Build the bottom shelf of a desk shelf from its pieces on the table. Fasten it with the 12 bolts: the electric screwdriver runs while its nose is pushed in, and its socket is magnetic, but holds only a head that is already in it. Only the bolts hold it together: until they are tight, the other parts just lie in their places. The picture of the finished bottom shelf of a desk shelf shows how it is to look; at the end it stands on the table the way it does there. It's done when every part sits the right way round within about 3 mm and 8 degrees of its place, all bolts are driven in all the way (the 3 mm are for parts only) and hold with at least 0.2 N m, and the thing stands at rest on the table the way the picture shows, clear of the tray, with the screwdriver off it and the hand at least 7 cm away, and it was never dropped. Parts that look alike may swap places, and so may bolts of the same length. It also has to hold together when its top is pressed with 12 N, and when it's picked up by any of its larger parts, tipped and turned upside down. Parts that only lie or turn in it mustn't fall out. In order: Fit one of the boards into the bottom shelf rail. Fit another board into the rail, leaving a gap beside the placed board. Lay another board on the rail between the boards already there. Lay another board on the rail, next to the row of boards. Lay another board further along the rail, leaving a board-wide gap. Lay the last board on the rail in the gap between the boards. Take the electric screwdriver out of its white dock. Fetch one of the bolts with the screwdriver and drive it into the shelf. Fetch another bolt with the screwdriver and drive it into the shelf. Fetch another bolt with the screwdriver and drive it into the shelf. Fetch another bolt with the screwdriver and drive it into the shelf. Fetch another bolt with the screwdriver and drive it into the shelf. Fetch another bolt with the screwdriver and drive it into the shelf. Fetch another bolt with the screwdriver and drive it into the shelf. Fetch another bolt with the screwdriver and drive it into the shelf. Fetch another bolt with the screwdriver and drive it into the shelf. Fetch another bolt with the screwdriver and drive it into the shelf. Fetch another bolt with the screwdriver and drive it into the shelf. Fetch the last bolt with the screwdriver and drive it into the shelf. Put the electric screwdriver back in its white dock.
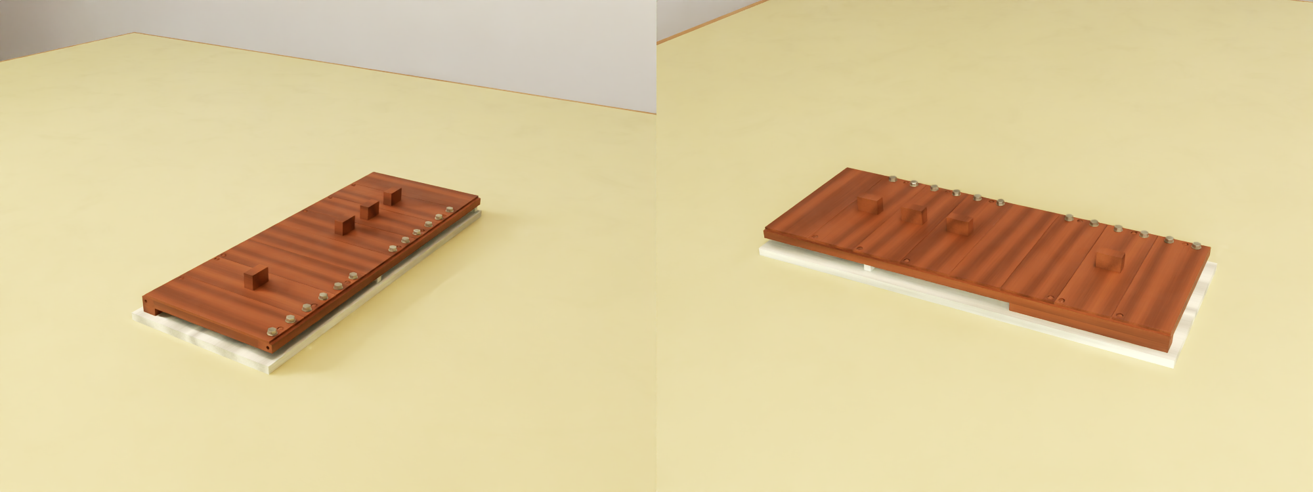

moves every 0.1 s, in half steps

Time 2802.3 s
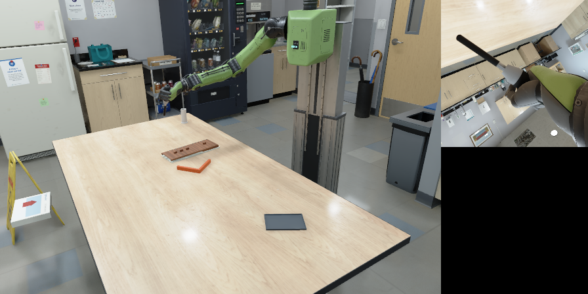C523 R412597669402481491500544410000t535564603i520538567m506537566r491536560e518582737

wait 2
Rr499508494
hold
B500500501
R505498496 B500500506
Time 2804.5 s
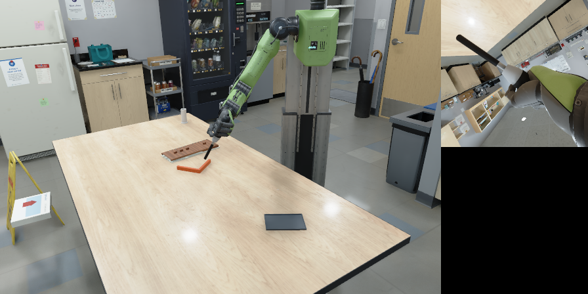C523 R489597528433474431558540429000t535564603i520538567m506537566r490536560e521597653

B500500585
R501500504m499510493 B500500584
R496498508r499508494 B500500582
R492498509 B500500579
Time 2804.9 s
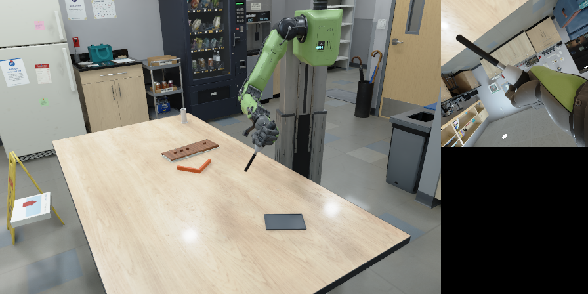C523 R529597503452474417573540445000t535564603i520538567m505537566r490536560e530597632

R486498511 B500500574
R480496513 B500500569
R473496514 B500500565
R470496511503498500500 B500500559
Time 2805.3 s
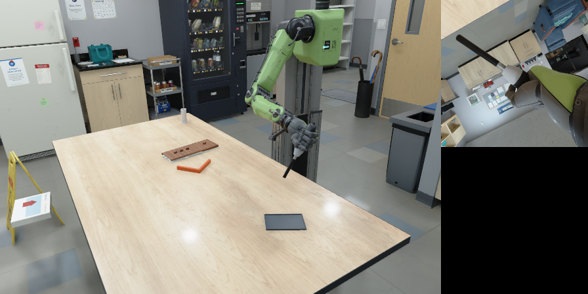C523 R561597491470474408583540461000t535564603i520538567m505537566r490536560e537595617

R466498511m500510494 B500500553
R463496508504500499500r500508493 B500500546
R459496506506500501500 B500500538
R455496504506500501500 B500500530
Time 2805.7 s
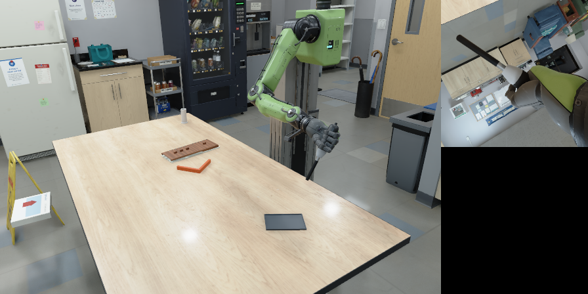C523 R578597486482476405587541473000t535564603i520538567m505537566r491535559e540591607

R451496502506500501500 B500500522
R452496500507502502500m500510494 B500500514
R453498498507502502500 B500500507
R456498499506502501500r499508494 B495500502
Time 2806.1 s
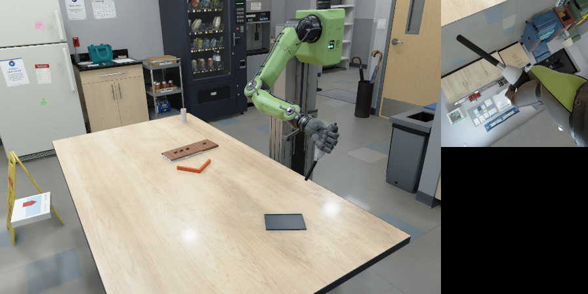C523 R575597484484480403587543477000t535564603i520538567m505537566r491535559e536585604

R464498500506502501500 B486500500
R474496502 B475500499
R483494508 B465500499
B455500500
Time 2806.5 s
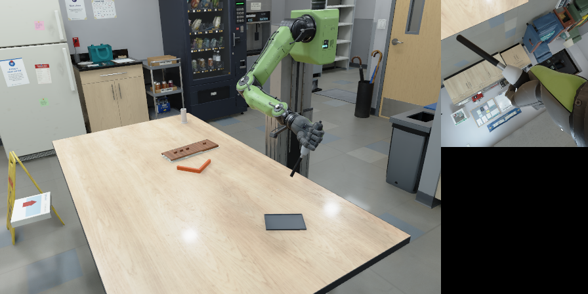C523 R564597493484481403587544477000t535564603i520538567m505537566r490535559e528582611

B447500500
B441500501
R499498506 B435500501
B432500501
